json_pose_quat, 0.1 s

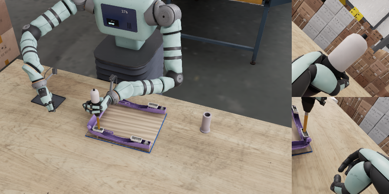R 581 -107 113, -21 20 -96, 82 57 -6, 2, tips 15 29 91, 15 50 92, 6 36 62. L 592 64 195, 50 -86 2, -86 -50 6, 0, tips 13 -31 102, 17 -37 103, 4 -35 101. Base. Camera 1477 688 1132, -71 -28 -64, -37 93 1
{"right": {"position": [0.581, -0.107, 0.113], "rotation": [0.139, -0.464, -0.874, -0.038], "gripper": 0.002, "thumb": [0.015, 0.029, 0.091], "index": [0.015, 0.050, 0.092], "middle": [0.006, 0.036, 0.062]}, "left": {"position": [0.592, 0.064, 0.195], "rotation": [0.374, 0.618, -0.331, 0.607], "gripper": 0.000, "thumb": [0.013, -0.031, 0.102], "index": [0.017, -0.037, 0.103], "middle": [0.004, -0.035, 0.101]}, "base": [0.000, 0.000, 0.000]}

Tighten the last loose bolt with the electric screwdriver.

{"left": {"position": [0.592, 0.071, 0.193], "rotation": [0.373, 0.619, -0.333, 0.606], "thumb": [0.018, -0.049, 0.096], "index": [0.014, -0.016, 0.089]}}
